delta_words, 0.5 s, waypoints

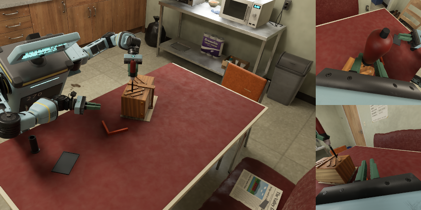R -254 934 1224, 99 10 8, 8 0 -100, 11. L -82 842 1454, 5 67 -74, -100 0 -7, 33. Base. Camera 1174, 5 59 81, 100 -8 0

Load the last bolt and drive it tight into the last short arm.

R right 0 tipaway 0 L right 5 down 4 tipaway 0 close 10
